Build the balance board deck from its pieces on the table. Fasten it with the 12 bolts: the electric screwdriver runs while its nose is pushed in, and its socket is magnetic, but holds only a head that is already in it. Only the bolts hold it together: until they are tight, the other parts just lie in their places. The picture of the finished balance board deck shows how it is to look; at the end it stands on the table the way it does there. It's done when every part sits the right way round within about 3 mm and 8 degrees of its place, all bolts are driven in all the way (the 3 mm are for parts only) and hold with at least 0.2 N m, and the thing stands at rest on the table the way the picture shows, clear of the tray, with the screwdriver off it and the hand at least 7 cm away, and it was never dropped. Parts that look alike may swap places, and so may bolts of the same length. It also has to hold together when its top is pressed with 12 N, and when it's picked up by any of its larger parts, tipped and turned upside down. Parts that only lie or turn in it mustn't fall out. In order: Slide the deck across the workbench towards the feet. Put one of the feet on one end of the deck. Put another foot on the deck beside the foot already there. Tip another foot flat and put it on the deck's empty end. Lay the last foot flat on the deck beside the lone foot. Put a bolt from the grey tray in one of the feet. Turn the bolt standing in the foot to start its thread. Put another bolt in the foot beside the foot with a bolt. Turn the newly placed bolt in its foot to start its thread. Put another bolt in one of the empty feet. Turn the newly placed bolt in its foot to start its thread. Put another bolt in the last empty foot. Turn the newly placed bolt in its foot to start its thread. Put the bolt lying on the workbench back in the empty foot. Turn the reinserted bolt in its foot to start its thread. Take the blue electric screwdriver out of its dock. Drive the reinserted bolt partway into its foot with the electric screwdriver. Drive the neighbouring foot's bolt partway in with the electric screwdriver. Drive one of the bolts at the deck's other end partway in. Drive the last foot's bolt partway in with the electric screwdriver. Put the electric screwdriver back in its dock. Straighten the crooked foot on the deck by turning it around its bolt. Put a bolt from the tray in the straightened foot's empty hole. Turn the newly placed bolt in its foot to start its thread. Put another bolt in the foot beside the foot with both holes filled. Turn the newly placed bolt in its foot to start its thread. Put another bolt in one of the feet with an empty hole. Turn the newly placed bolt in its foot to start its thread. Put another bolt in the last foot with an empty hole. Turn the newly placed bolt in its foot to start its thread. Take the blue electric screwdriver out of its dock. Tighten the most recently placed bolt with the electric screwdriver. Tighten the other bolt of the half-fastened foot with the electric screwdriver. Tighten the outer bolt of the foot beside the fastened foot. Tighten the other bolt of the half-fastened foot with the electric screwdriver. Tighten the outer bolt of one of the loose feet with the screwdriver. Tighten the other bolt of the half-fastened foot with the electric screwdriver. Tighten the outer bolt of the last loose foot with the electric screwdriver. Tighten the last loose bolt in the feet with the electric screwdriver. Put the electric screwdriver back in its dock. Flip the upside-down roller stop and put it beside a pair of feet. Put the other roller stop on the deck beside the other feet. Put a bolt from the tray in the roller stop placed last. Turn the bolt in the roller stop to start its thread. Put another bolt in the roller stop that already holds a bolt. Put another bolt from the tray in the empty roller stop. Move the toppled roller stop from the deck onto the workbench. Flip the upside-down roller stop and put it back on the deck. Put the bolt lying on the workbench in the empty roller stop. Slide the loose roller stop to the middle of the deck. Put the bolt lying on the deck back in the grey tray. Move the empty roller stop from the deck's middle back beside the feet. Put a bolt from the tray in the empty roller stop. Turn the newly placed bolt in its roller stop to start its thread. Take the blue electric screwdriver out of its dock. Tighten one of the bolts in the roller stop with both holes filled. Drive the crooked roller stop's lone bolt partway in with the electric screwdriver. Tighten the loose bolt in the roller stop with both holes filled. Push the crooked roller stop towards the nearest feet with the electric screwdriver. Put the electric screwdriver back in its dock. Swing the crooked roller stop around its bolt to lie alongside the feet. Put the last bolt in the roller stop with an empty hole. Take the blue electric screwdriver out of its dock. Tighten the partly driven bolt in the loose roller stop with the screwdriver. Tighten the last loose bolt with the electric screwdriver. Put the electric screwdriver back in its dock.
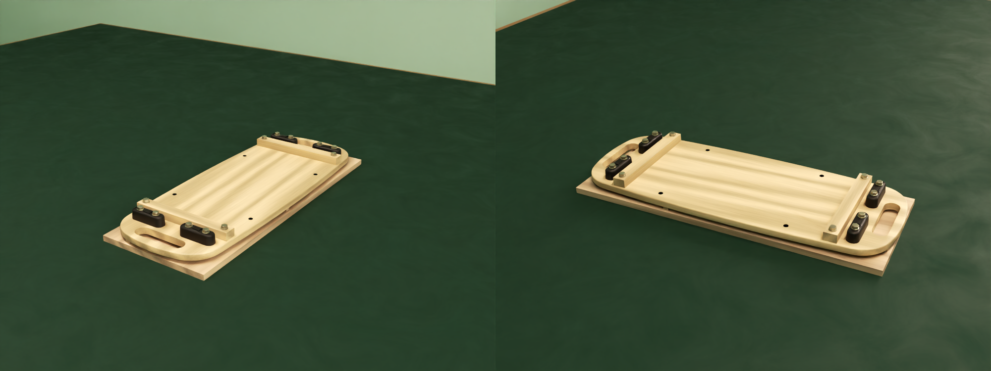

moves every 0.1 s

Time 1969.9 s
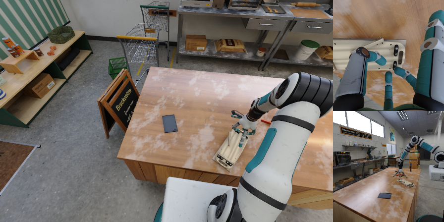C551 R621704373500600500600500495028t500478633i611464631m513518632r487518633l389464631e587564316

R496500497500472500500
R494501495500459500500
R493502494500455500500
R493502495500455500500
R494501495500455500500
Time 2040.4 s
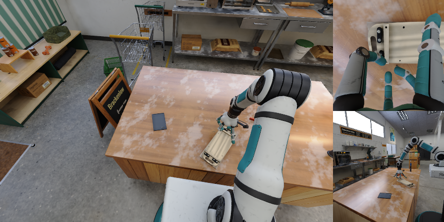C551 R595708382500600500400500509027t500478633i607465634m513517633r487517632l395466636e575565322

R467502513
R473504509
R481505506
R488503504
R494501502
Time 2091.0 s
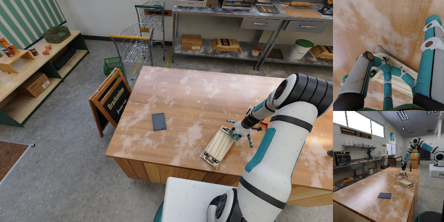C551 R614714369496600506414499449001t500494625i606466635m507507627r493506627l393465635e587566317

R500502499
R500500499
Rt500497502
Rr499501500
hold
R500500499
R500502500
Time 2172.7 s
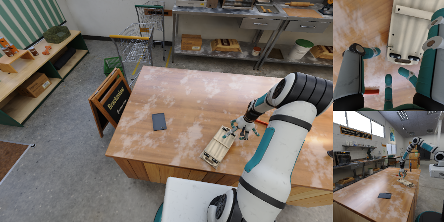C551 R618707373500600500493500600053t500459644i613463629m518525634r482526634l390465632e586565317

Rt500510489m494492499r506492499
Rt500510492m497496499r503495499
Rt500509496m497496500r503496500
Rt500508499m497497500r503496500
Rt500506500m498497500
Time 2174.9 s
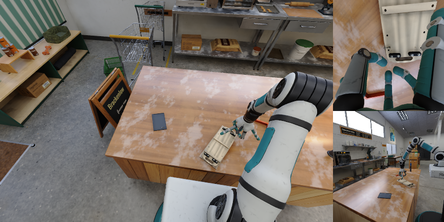C551 R617707372500600500525500597021t500481633i613463629m511515633r489515633l389464631e586564317

R495501494501545500500
R496500494501545500500
R496500495500545500500
R496501495500545500500
R496501495500545500500
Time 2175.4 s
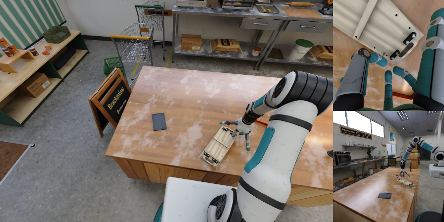C551 R615708369500600500589500546021t500481633i613463629m511515633r489515633l389464631e585563316

R496500495500545500500
R495500495500545500500
R495500495501545500500
R495501495501542500500
R494501494500534500500
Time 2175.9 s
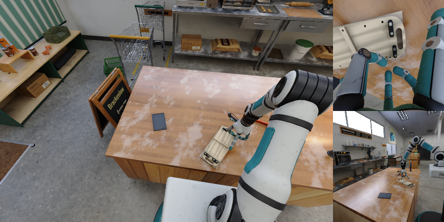C551 R613708367500600501594500465021t500481633i613463629m511515633r489515633l389464631e584562316

R493502493500524500500
R495502495500515500500
R497501497500509500500
hold
hold
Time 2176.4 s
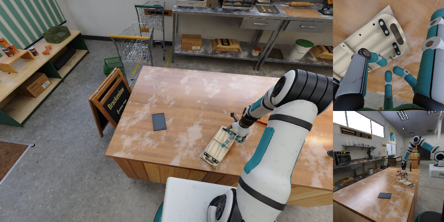C551 R610710365500600500581500441021t500481633i613463629m511515633r489515633l389464631e583562316

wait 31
R500499499
hold
hold
hold
hold
hold
hold
hold
hold
hold
hold
hold
hold
hold
hold
hold
hold
hold
hold
R501504500499497500500
R503513503496490500500
R503518504495487500500
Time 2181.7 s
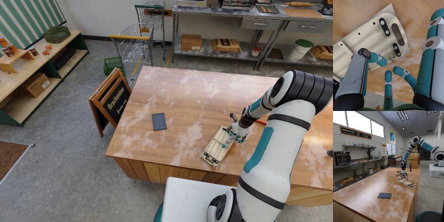C551 R611711366500600499583499444021t500481633i613463629m511515633r489515633l389464631e584564318

R503516502496490500500
R502511500498495500500
R501508500
R500506500
hold
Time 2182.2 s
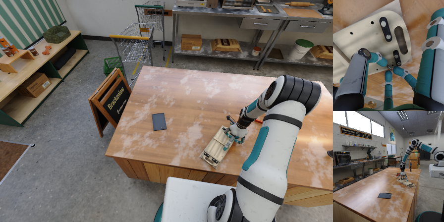C551 R612719367501600494589496455021t500482632i613463629m511515633r489515633l389464631e586570322

R500500499
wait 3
Rt500502500m499498500r502498500l498499498
Rt500505500m497496500r503496500
hold
Rt500504500m497496500r503496500
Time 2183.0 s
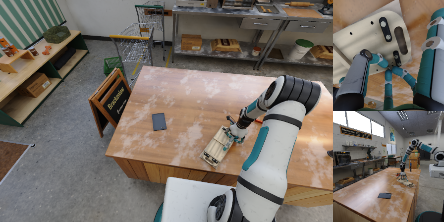C551 R612719367501600494589496455013t500486632i613463629m509512632r491512633l388463630e586570322

Rt500504500m497496500r503496500
Rt500501500m499499500r501499499
Rt500502499i497501503m499498499r502498498l503501502
Rt500503498i495502505m498498498r502498498l505502504
R500499499i494502506l506502505
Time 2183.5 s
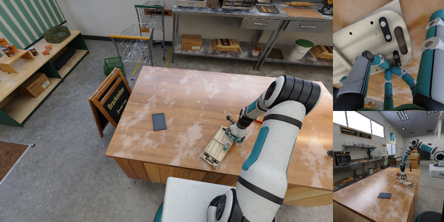C551 R612719367501600494589496455006t500489631i611464631m507510632r494509632l391465633e586571322

R500495499t500502499i495502505l503501503
R500492499
R499491500i498501502l499500499
R499492500
R500495499i498501501l501500500
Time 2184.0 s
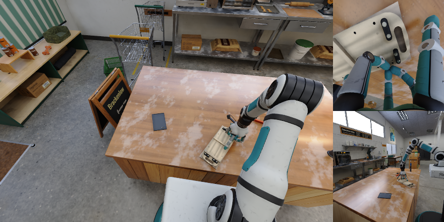C551 R612716367501600494589496455003t500491631i605466636m506509632r494508631l396466637e585568320

R500498499i499500501l503501502
Rl504501503
Rl505502503
Rl503501502
Rt500501500i501500499m499498499r501499499l502501501
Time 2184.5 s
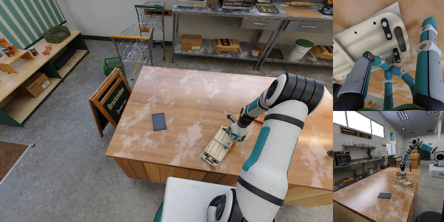C551 R612715367501600494589496455003t500491631i603466638m506509632r494508631l401468640e585568320

Rl503501501
hold
Rm498499499
Rt500501499r502499499
Ri503499498
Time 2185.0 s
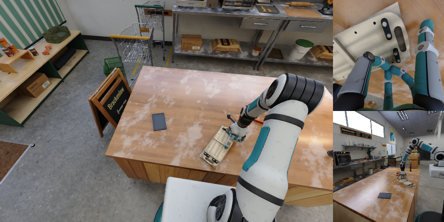C551 R612715367501600494589496455002t500492631i600467640m506508631r494507631l404469641e585568320

hold
hold
Rl500500501
hold
Rt500500501m498500500r501500500
Ri501500499l499500499
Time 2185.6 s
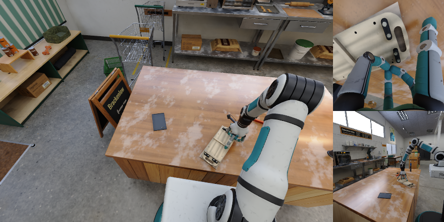C551 R612715367501600494589496455002t500492630i603466638m506508632r494507631l404469642e585568320

Rm499500500l498499498
Ri502499498l497499498
Ri504499497r501499500l496498498
Ri505498496l496499498
R499498499l497499498
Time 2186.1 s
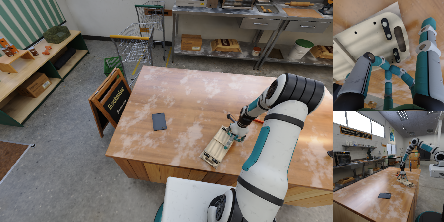C551 R612715367501600494589496455002t500492631i602467638m506508632r494507632l400468639e585568320

R488489502500499500500
R474479505i503499497
R461481510501497500500l499499499
R455489513501494501500
R451495514501492501500
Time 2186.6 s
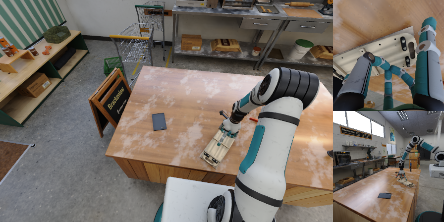C551 R597709371501600495591497459002t500492631i603467638m507508632r494507632l398466638e575562320

R448497514501491501500l499500499
R447498514501491501500
R447498514501491501500
R448499513501491501500
R449501512501492501500
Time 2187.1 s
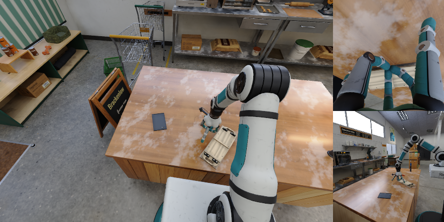C551 R568708379501600496597498475002t500492631i603467638m507508632r494507632l397466637e560561323

R448501513501492501500
R447500515501491501500
R448498515501491501500
R449499513501491501500
R449499513501491501500
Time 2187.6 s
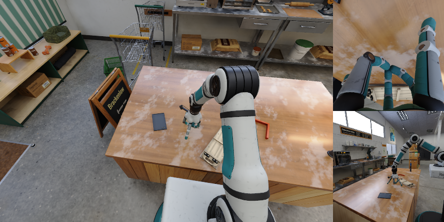C551 R542708386501600497599499490002t500492631i603467638m507508632r494507632l397466637e544565326

R450498514501491501500
R450498514501492501500
R450499513501492501500
R449499513501491501500
R449500513501491501500
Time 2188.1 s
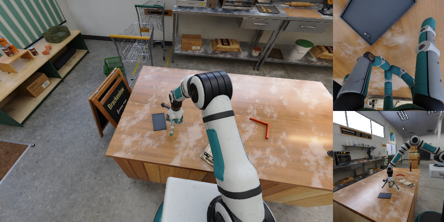C551 R512708394501600499600499508002t500492631i602467638m507508632r494507632l397466637e530571328

R453504512501493501500
R458508511501494501500
R465515510
R472521508
R480522506
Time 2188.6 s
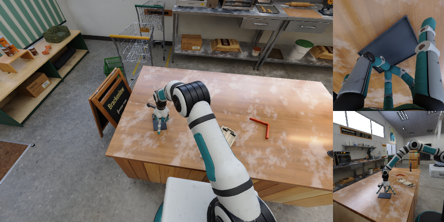C551 R490715401500600500599500516002t500492631i602467638m507508632r494507632l397466637e519584330

R486518503
R493512501
R498508500
R500504499
hold
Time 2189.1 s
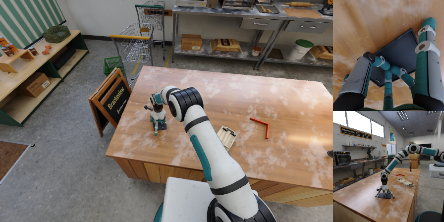C551 R486722402500600500599500516002t500492631i603467638m507508632r494507632l397466637e517591332

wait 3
Ri503499497l501500501
Rt500497501m500502500r499502500l497499498
Rt500492501i507498494m503506500r496507500l494498496
Rt500489501m505508500r494509501l493498495
Rt500491501m505507501r494509501l493498494
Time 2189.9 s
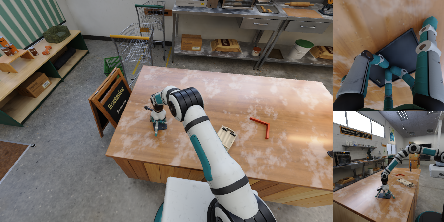C551 R486722402500600500599500516009t500487632i604466637m508511632r493510632l392465634e517591332

Ri507497494r496505501
Ri505498496
Rt500498500l497499497
Ri504499496m501501500
R501495499
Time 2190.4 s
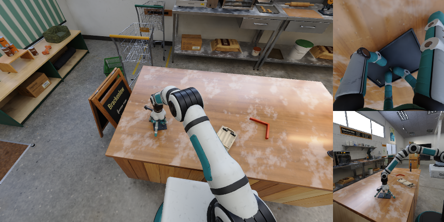C551 R486722402500600500599500516024t500479633i610464632m511516633r488516633l389464631e517591332

R501492500m501501500
R501490500
R501491499t500501500
R501493499
hold
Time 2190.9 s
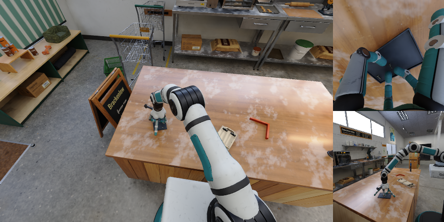C551 R486718402500600500599500516025t500480633i613464629m512517633r488516633l388464630e517588331

hold
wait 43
Rt500499500
R504493498t500498500m501501500r499501500
R509483496
R517476493501496500500
